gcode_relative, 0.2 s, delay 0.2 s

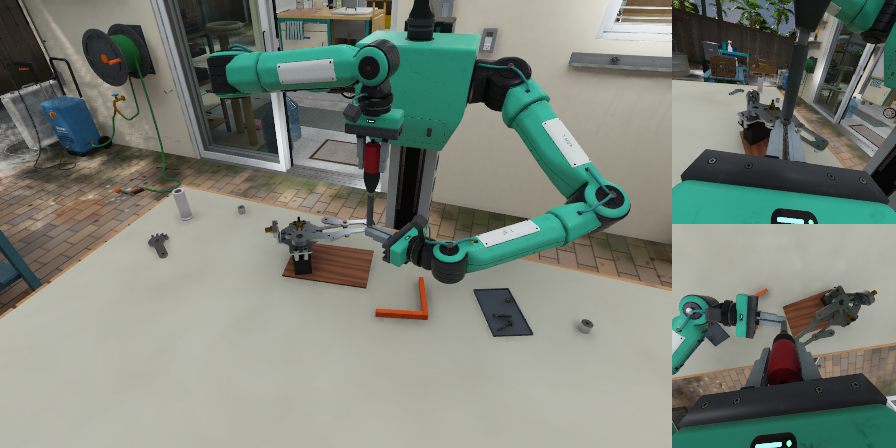R 500 3 1137, 1 0 -100, 0 -100 0, 37. L 503 8 954, -35 -93 -9, -94 35 -1, 5. Base. Camera 1177 195 1510, -73 -31 -61, -37 93 -3

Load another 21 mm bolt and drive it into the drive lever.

T1 G91 G1 X0.7 Y0.1 Z-3.3 A0.0 B0.0 C0.0 S0.0
T2 G91 G1 X0.0 Y0.0 Z0.0 A0.0 B0.0 C0.0 S0.0
